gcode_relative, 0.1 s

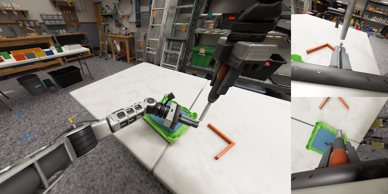R 350 -252 315, 0 0 -100, -98 17 0, 35. L 355 -243 128, -49 -86 -13, -87 50 0, 3. Base. Head -6 38. Camera 126 -9 469, 78 -8 -62, -10 -99 0

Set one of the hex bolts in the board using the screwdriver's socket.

T1 G91 G1 X0.6 Y1.4 Z-4.3 A0.0 B0.0 C0.0 S0.4
T2 G91 G1 X0.0 Y0.0 Z0.0 A0.0 B0.0 C0.0 S5.4
